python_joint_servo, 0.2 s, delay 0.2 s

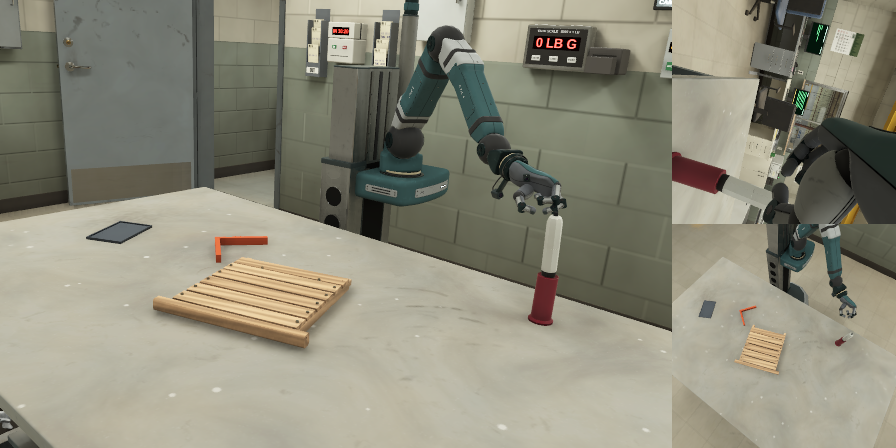R joints 33 27 109 -30 -65, 615 -383 189, 29 -83 -47, 96 25 15, 3, tips 17 34 106, 18 61 107, 6 44 74. Torso joints 508. Base. Camera 977 -1580 501, -57 77 -29, 79 60 6
arm.servo_j([0.568, 0.474, 1.910, -0.528, -1.139])
arm.gripper.move(0.003)
arm.move_thumb(0.017, 0.034, 0.106)
arm.move_index(0.018, 0.061, 0.107)
arm.move_middle(0.006, 0.044, 0.074)
torso.move(0.508)
base.move(0.000, 0.000, 0.000)

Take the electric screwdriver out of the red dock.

arm.servo_j([0.563, 0.647, 1.711, -0.598, -1.296])
arm.move_index(0.018, 0.060, 0.107)
